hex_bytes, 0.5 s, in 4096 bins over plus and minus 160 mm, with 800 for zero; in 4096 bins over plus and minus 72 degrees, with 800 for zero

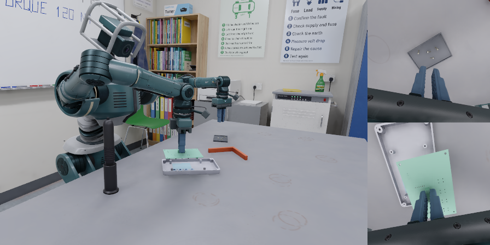R -1 286 853, 0 100 1, 19 1 -98, 7. L 212 270 1320, 0 100 0, -80 0 -60, 13. Base. Camera 379, 1 22 98, 100 -2 0

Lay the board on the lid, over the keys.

8F86849C87F77F585AFF2800800800800800800E11800800800
